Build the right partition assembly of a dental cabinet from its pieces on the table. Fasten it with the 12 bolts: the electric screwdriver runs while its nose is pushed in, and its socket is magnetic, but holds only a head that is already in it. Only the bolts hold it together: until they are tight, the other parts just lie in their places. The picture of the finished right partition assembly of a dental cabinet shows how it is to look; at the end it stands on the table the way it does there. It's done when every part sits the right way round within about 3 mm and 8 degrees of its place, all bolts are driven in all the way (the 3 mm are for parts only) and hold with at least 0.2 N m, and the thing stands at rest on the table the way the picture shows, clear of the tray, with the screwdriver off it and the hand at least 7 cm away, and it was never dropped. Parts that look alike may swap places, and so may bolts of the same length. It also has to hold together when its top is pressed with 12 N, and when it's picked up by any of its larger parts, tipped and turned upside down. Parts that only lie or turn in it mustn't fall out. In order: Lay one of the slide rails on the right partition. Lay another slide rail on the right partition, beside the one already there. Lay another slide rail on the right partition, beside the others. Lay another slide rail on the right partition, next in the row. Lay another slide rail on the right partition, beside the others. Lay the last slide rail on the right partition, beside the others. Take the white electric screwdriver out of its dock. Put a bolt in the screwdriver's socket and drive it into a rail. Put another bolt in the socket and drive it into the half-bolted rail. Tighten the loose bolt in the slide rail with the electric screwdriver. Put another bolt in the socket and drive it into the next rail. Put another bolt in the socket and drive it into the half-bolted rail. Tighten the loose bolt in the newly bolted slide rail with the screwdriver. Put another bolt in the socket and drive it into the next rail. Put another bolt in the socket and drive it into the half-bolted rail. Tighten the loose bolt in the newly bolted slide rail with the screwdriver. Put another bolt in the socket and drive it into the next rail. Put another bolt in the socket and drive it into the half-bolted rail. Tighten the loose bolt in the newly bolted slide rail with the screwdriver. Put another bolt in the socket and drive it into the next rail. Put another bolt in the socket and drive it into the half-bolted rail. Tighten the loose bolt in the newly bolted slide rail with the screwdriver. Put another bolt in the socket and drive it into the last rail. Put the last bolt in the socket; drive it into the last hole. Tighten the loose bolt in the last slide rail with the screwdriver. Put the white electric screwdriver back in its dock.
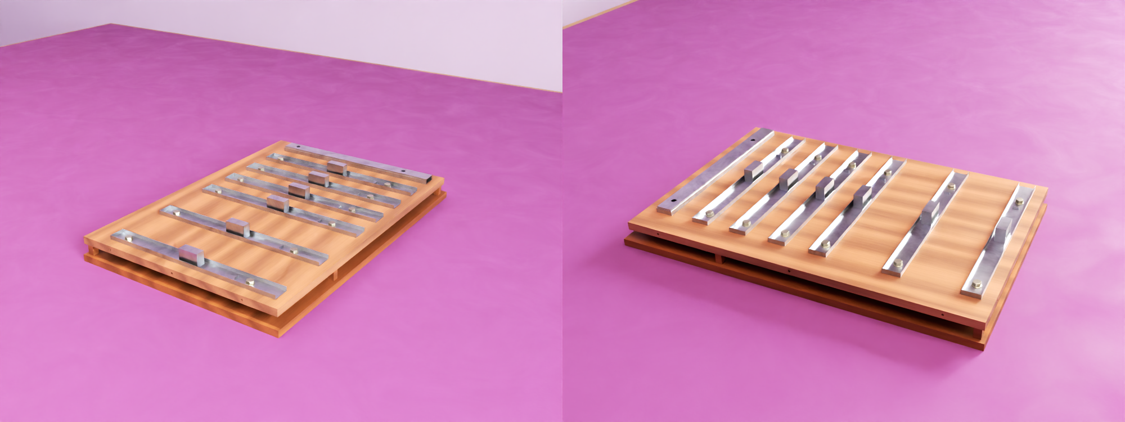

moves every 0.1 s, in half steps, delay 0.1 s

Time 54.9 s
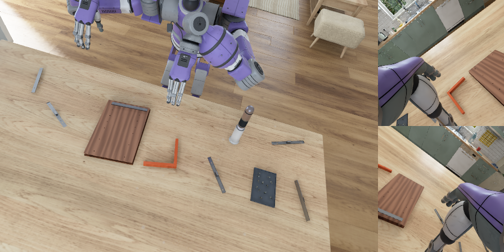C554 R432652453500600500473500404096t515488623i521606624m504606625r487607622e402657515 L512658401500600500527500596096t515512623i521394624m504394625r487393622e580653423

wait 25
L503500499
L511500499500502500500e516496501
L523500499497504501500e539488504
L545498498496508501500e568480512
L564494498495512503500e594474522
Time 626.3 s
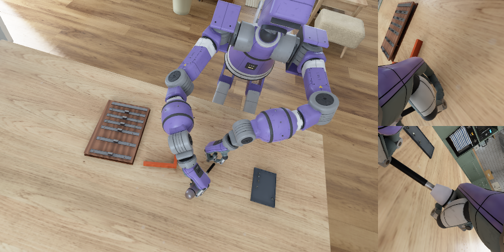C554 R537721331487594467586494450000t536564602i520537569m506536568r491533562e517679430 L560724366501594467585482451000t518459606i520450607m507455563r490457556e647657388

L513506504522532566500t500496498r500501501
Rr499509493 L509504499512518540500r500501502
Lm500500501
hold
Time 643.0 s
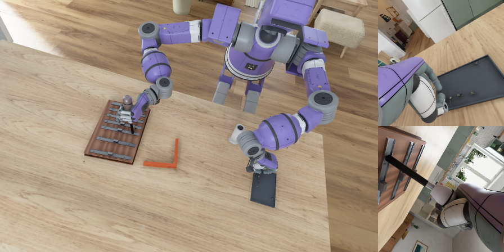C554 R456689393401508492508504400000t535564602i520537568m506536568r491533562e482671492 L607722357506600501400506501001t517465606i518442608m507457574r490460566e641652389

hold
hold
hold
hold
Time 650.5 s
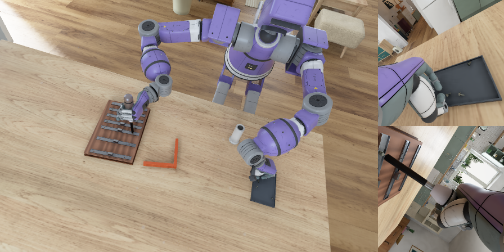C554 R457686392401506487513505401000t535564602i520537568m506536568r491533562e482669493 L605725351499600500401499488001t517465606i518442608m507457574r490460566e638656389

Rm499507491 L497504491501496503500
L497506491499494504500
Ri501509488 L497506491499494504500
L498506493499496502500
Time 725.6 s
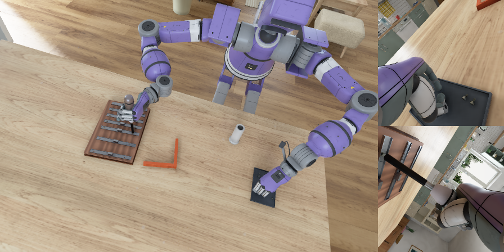C554 R457687392401506487513505401000t535564602i520537568m505536568r490533562e482669493 L605728342496600497582505558001t517465606i518441608m507456574r490459566e684652395

L502506501
Rm501507492 L500506500
hold
L500504500
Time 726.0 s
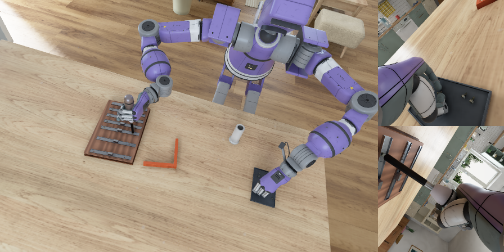C554 R457687392401506487513505401000t535564602i520538568m506536568r490533562e482669493 L605728342496600497582505558001t517465606i518441608m507456574r490459566e684653395

Rr500509492 L500506500
Rm500507491 L500500500
hold
Lt501500501
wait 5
Rr499509492
L500502500t500498500i501503500
Rm499507491 Lt500496500i501505500
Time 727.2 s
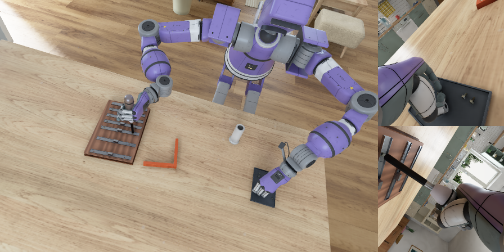C554 R457687392401506487513505401000t535564602i520538568m506536568r491533562e482669493 L605728342496600497582505558001t518464606i518441608m507456574r490459566e684653395

hold
Li500505500
Lt500498500i500504500
L500496500t500497500
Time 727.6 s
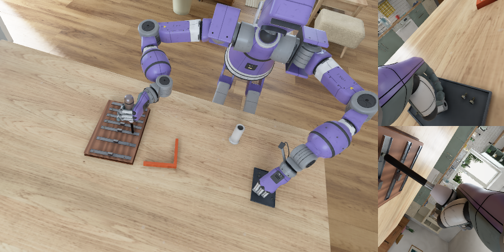C554 R457687392401506487513505401000t535564602i520538568m505536568r491533562e482669493 L605728342496600497582505558000t518461606i519447608m507456574r490459566e684653395

L500492500t500501500i500501500
L502486501t500499498i501503498m500500499r500500499
Rm500507491 L502486501t500497497i501504497m500500497r500500497
hold
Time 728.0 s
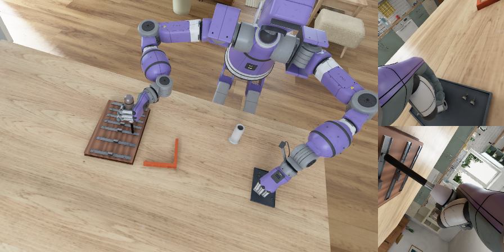C554 R457687392401506487513505401000t535564602i520538568m505536568r491533562e482669493 L605726342496600497582505558000t518461606i519448608m507456573r490459565e685652395

L500496500t501495498i501504498m500500497r500500497
Lm500500497r500500497
Lm500500497
Lm500500497r500499497
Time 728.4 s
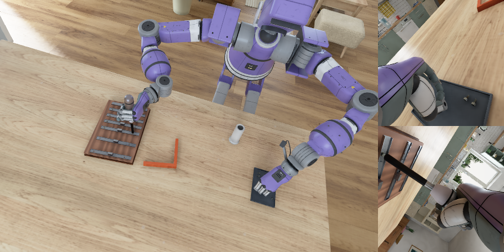C554 R457687392401506487513505401000t535564602i520538568m505536568r491533562e482669493 L605726342496600497582505558000t518461606i520448608m507456569r490459561e685652395

Lm500500497r500499497
Rm501507491 Lm500500497
Lm500500497r500499497
Lm500500497
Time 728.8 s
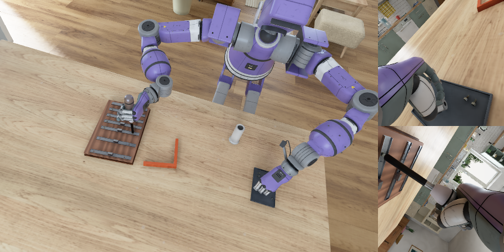C554 R457687392401506487513505401000t535564602i520538568m506536568r491533562e482669493 L605726342496600497582505558000t518460606i520448608m507456566r490458558e685652395

Lr500499498
Lm500499498
Rr499509493
hold
Rm500507492
Li500505497
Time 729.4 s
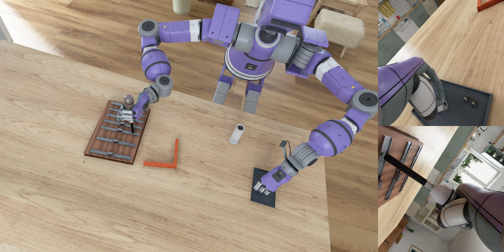C554 R457687392401506487513505401000t535564602i520538568m506536568r491533562e482669493 L605726342496600497582505558000t518460606i520448608m507455563r490457556e685652395

hold
hold
Rm499507491
hold
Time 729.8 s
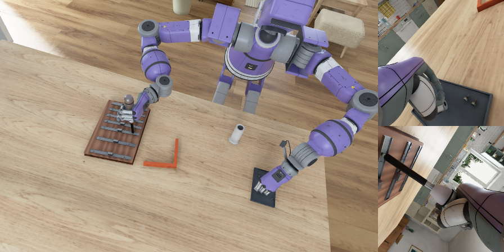C554 R457687392401506487513505401000t535564602i520538568m505536568r491533562e482669493 L605726342496600497582505558000t518461606i519448608m507455563r490457556e685652395

hold
Rr499508492
hold
Rm500507491
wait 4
Ri501508488
hold
R503496497501498498500 L498498499502500494500
R506494494500496494500m501507491 L496496499507500485500
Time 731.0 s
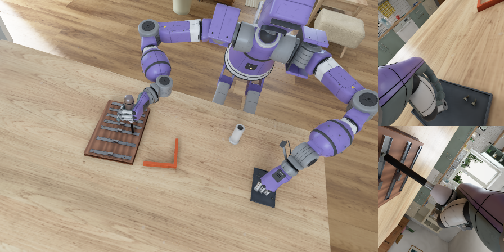C554 R458687392401506486514505401000t535564602i520537568m505536568r490533562e482669493 L605726342497600498582503558000t518461606i519448608m507455563r490457556e684652395

R518490485500492487500 L491484501509502480500
R530488468503484478500 L483470507507508479500
R543490451506478470500 L472460516501518484500
R555496440506472464500r499509493 L458452526496532492500
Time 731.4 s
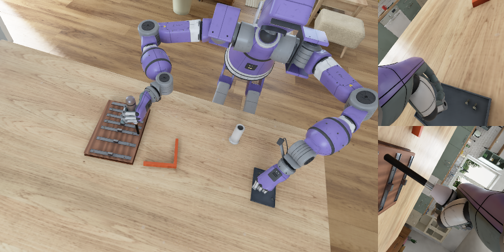C554 R463686385405520477525504403000t535564602i520537568m506536568r490533562e482669490 L602720343511599501585490552000t518461606i519448608m507455563r490457556e677647392

R564506433508470463500 L451460534492542499500e484484497
R564514433510470463500 L447474539489546501500
R566522433510470463500 L443486540487550502500
R565528437511472466500m500508492 L445498539486550504500
